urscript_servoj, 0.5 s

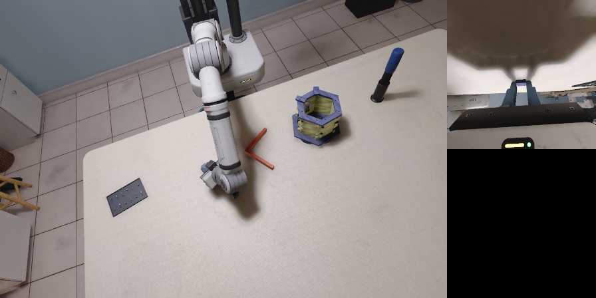R joints 5 59 80 -28 88 -23, 543 -150 17, -67 -40 -62, 51 -86 1, 20. Torso joints 419. Base. Camera 1062 -42 937, -53 -2 -85, 23 96 -17
servoj([0.0950, 1.0211, 1.3888, -0.4843, 1.5364, -0.4033])
rq_move(209)
set_torso([0.419])
set_base([0.000, 0.000, 0.0000])

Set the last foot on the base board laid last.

servoj([0.0956, 1.0231, 1.3895, -0.4846, 1.5350, -0.4029])
rq_move(174)
set_base([0.000, 0.000, 0.0004])
